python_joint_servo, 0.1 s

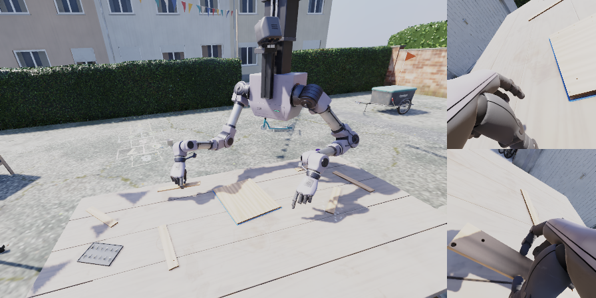R joints 26 2 80 26 -77 -35, 601 -214 76, -2 5 -100, 80 59 1, 19, tips 16 24 109, 23 71 109, 5 45 62, -12 43 56, -28 40 51. L joints -38 30 132 11 -54 25, 300 338 66, 1 -5 -100, -100 0 -1, 60, tips 15 5 124, 25 -96 126, 5 -44 75, -11 -40 66, -27 -37 59. Torso joints 467. Base. Camera 1122 645 734, -65 -64 -41, -69 72 -5
right.servo_j([0.456, 0.042, 1.403, 0.461, -1.346, -0.613])
right.gripper.move(0.019)
right.move_thumb(0.016, 0.024, 0.109)
right.move_index(0.023, 0.071, 0.109)
right.move_middle(0.005, 0.045, 0.062)
right.move_ring(-0.012, 0.043, 0.056)
right.move_little(-0.028, 0.040, 0.051)
left.servo_j([-0.670, 0.532, 2.300, 0.195, -0.937, 0.437])
left.gripper.move(0.060)
left.move_thumb(0.015, 0.005, 0.124)
left.move_index(0.025, -0.096, 0.126)
left.move_middle(0.005, -0.044, 0.075)
left.move_ring(-0.011, -0.040, 0.066)
left.move_little(-0.027, -0.037, 0.059)
torso.move(0.467)
base.move(0.000, 0.000, 0.000)

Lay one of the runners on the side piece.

right.servo_j([0.490, 0.049, 1.404, 0.530, -1.395, -0.542])
right.gripper.move(0.004)
right.move_thumb(0.018, 0.039, 0.103)
right.move_index(0.022, 0.056, 0.103)
right.move_little(-0.027, 0.040, 0.051)
left.servo_j([-0.586, 0.570, 2.334, 0.322, -0.994, 0.488])
left.gripper.move(0.048)
left.move_thumb(0.015, -0.004, 0.125)
left.move_index(0.024, -0.086, 0.122)
